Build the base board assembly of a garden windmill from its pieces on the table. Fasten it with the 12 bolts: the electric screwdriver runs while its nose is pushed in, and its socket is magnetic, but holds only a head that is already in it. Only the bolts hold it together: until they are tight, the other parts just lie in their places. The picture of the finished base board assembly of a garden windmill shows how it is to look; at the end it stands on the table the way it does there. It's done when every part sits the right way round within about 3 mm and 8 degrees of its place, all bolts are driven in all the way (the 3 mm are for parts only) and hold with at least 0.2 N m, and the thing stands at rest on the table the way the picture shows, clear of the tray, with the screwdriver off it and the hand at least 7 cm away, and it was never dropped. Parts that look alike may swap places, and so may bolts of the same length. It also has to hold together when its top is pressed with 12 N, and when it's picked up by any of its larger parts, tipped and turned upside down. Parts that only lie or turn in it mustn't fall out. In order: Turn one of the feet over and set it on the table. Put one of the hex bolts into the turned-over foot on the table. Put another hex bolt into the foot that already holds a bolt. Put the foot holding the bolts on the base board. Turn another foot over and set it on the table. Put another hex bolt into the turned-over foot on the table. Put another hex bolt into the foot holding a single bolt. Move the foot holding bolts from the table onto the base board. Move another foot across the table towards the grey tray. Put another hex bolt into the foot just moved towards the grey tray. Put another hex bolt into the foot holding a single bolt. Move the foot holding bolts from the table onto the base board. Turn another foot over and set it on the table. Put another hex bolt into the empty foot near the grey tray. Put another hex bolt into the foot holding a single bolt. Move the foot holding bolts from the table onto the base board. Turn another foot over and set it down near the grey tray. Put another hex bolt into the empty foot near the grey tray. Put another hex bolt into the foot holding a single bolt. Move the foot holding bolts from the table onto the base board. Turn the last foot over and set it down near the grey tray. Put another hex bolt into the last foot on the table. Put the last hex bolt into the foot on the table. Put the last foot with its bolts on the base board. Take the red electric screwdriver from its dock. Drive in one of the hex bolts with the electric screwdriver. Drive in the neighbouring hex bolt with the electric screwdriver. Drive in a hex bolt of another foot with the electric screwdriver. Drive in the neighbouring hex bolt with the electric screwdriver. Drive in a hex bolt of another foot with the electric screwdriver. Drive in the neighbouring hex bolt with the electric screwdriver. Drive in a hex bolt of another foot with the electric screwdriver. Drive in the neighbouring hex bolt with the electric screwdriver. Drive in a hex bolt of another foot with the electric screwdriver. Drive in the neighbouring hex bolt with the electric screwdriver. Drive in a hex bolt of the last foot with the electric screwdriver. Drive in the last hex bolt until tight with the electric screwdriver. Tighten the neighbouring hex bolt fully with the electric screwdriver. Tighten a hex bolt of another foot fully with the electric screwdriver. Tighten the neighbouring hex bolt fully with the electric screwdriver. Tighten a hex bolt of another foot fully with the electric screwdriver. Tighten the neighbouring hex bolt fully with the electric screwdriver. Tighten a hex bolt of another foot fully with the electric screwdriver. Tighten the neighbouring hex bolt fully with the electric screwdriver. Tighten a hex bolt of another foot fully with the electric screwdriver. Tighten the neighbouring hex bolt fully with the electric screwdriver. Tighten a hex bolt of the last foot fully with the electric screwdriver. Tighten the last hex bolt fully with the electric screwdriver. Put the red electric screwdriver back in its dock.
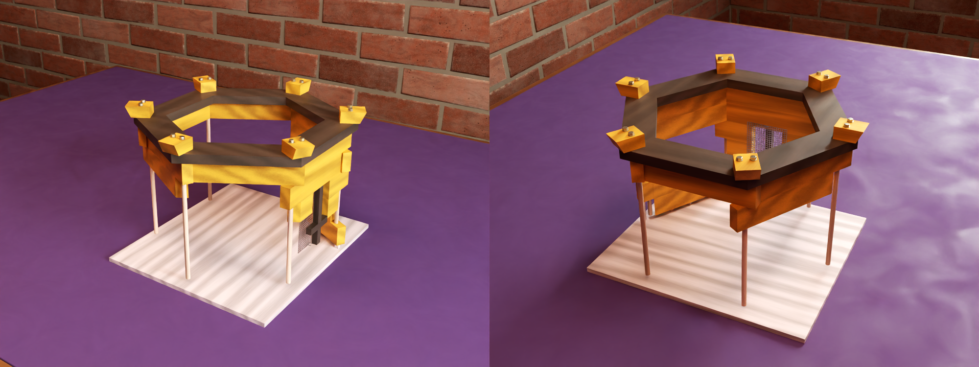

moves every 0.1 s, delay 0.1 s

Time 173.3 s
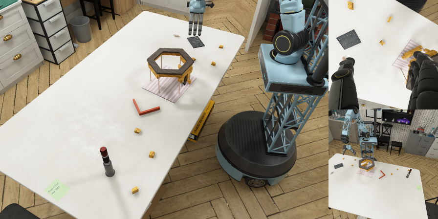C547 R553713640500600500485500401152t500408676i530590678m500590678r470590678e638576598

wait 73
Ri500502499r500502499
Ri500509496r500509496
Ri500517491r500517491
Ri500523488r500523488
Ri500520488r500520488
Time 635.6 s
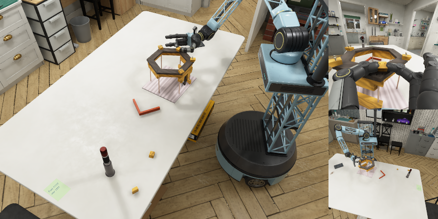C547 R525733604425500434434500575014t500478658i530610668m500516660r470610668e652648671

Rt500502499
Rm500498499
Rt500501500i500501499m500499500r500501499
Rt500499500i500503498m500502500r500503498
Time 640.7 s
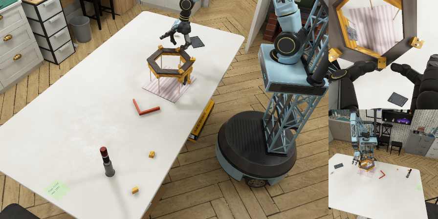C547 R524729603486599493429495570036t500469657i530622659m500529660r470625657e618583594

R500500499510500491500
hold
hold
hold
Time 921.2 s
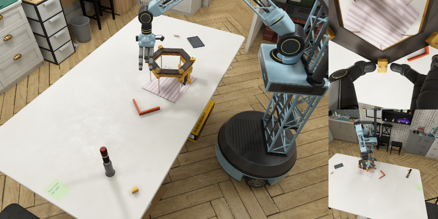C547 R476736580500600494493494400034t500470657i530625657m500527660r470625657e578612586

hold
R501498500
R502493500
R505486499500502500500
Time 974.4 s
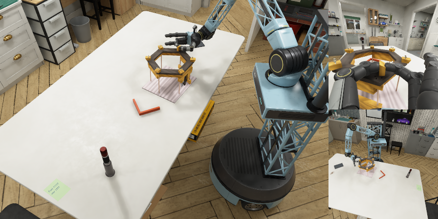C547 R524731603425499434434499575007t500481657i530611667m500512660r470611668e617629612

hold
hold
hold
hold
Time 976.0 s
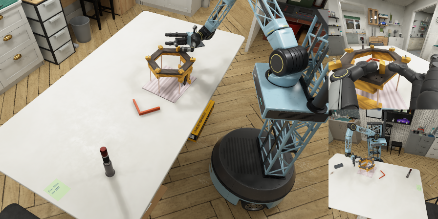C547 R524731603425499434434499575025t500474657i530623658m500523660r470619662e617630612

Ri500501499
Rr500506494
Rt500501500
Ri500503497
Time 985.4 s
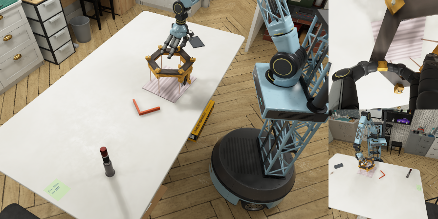C547 R524733601496600496429495430017t500477658i530615665m500517659r470619662e598586556

Ri500503498r500493505
Ri500501499
Rr500496503
hold
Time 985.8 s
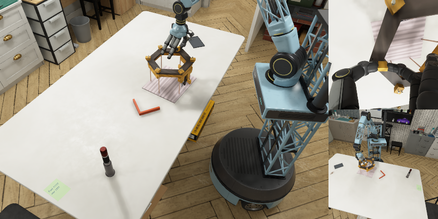C547 R524733601496600496429495430017t500477657i530616664m500518659r470611667e598586556

Ri500498501
Ri500497502
Ri500497502
Ri500496503
hold
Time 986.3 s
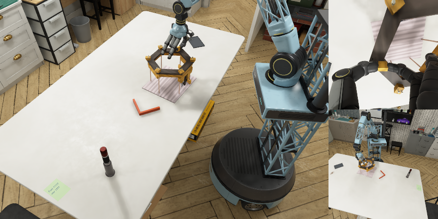C547 R524733601496600496429495430017t500478657i530614666m500518659r470611668e598586556

hold
R500498500
R500493500499501500500
R500487501498503498500
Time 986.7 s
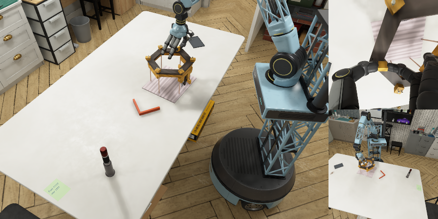C547 R524733601497600496429495430017t500478657i530611668m500517659r470611668e598586556

R500483501494508494500
R499483500491512491500
R498483501488515490500
R499483501486516490500
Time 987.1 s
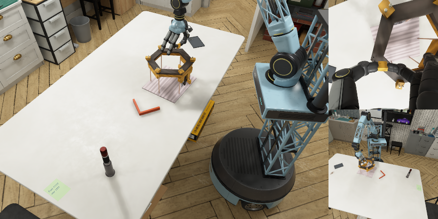C547 R524727601502599489421495438017t500478657i530611668m500517659r470611668e598587557

R499484502484518490500
R499484503482519490500
R500484504480520491500
R501485504479521492500
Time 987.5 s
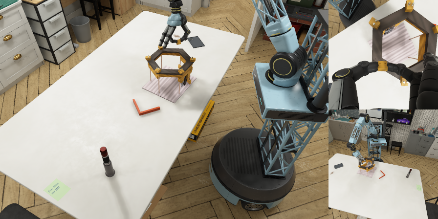C547 R524718601510592463407496464016t500478657i530611668m500517659r470611668e593595566

R502485503478522494500
R502486503477523496500
R503486503476523498500
R503490504476523499500e511515528
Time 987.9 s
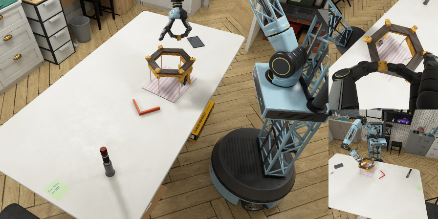C547 R524713602502579438400497492016t500478657i530611668m500517659r470610668e595600575

R502501504476523501500
R502511504476523504500
R503517503476523506500
R504519502477523507500
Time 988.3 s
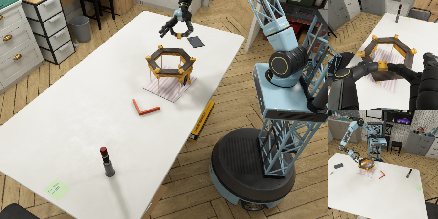C547 R524711603478555419403498525016t500478657i530611668m500517659r470610668e600606587

R504521500478523509500
R504523500480524510500
R503525501481524512500m500498500
R502525500483521512500
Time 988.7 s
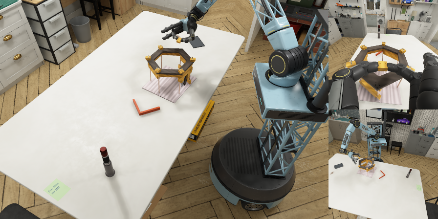C547 R524719603447525419416499555016t500478657i530611668m500517659r470610668e609615599

R502523500487517510500
R501517500492512507500t500502499
R501509499496507504500m500498499
hold
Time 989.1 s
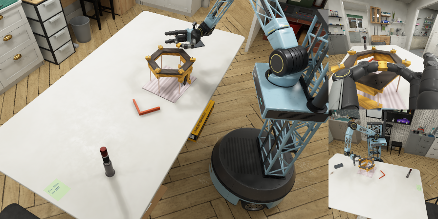C547 R525727604427501432432500573015t500478657i530611668m500516660r470610668e616626610

hold
hold
hold
hold
hold
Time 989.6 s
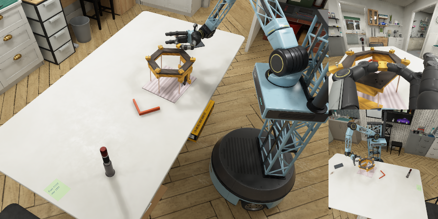C547 R525728603425499434434500575015t500478657i530611668m500516659r470610668e617627611

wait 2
R500502500
R500506500
R500510500e494507502
R500511500
R500509499501500500500
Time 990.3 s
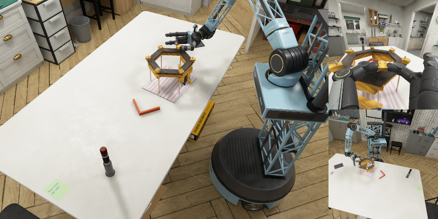C547 R525730604425499434434500575015t500478657i530611668m500516659r470610668e616628612

R501506500
R501504500
R500503500
R500502500
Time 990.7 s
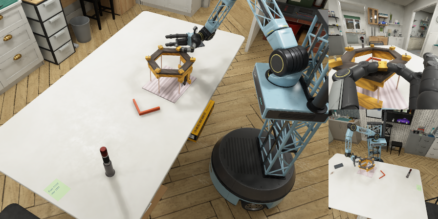C547 R525733604425500434434500575015t500478657i530611668m500516659r470610668e615630612

hold
hold
Rt500502500m500497499
hold
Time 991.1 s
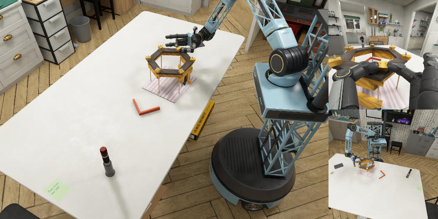C547 R525734604425500434434500575015t500478657i530611668m500517659r470610668e615631613

Rt500501500i500501499m500498499r500501499
R499500499500500500500m500499500
Rt500499499i500502499m500501500r500502499
R500500500m500501500
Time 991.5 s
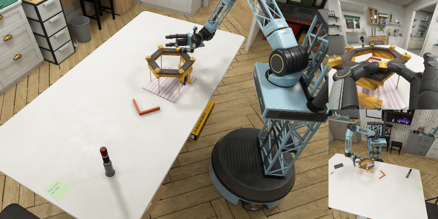C547 R525734604425500434434500575015t500479658i530611668m500517659r470611667e615631612

Rt500498500i500501499m500502500r500501499
Rt500497500i500503498m500503500r500503498
Rt500495500i500504497m500504500r500504497
Rt500492501i500507494m500506500r500507495
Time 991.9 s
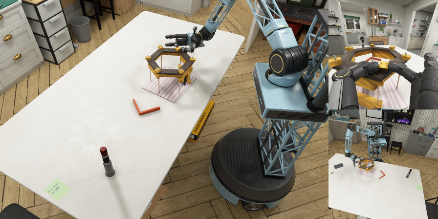C547 R525734604425500434434500575020t500477657i530613666m500521660r470613666e615631612

Ri500506495m500506500r500507494
Rt500496501i500509492r500507494
Rr500505496
Ri500505496r500503497
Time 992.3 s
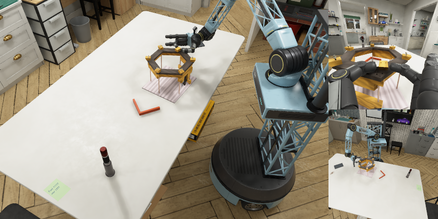C547 R525734604425500434434500575033t500470658i530619662m500527660r470621660e615631612

Ri500505496r500502499
hold
Ri500501499
Ri500501499
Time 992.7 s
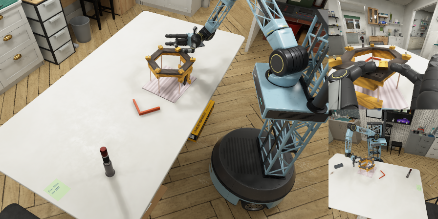C547 R525734604425500434434500575035t500470658i530624658m500528660r470625657e615631612

hold
Ri500502498
hold
hold
Ri500503497
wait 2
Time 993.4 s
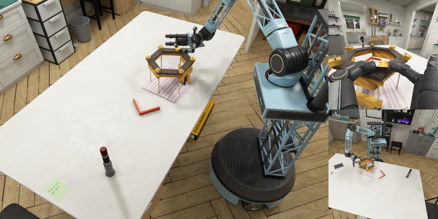C547 R525734604425500434434500575035t500470658i530623659m500528660r470625657e615631613

hold
hold
hold
hold
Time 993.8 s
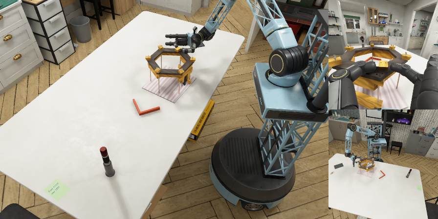C547 R525734604425500434434500575035t500470658i530623659m500528660r470625657e615631612

hold
hold
hold
hold
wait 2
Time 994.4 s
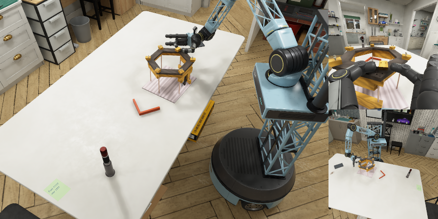C547 R525734604425500434434500575035t500470658i530623659m500528660r470625657e615631612

hold
hold
hold
hold
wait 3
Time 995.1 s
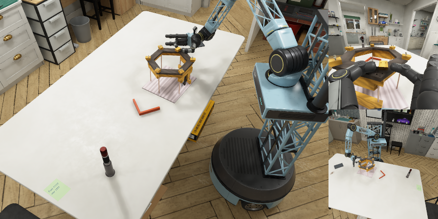C547 R525734604425500434434500575035t500470658i530623659m500528660r470625657e615631613

hold
hold
hold
hold
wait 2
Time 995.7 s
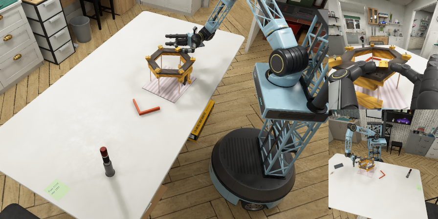C547 R525734604425500434434500575035t500470658i530623659m500528660r470625657e615631613

R500499499501500499500t500499500m500501500
R500494499504500497500
R500489499508500493500
R500485499513500487500e509457475
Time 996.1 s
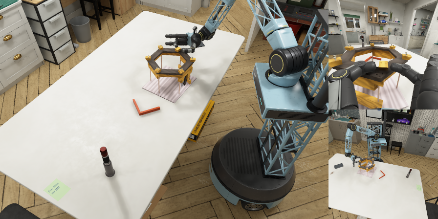C547 R525733604425503434434500575035t500469658i530623659m500528660r470625657e615628611

R500484499517500482500e518448469
R501484500520500479500e521446464
R499485499522500478500e515448459
R498487499522501478500
